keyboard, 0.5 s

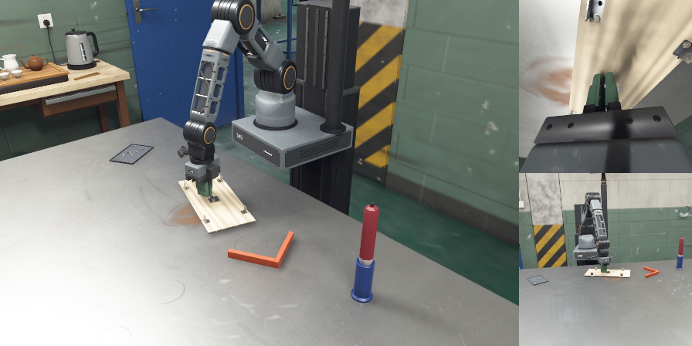R -174 685 1187, 0 100 1, 59 -1 81, 5. Base. Camera 1477, -1 47 88, 100 2 0

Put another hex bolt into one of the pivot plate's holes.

> f5
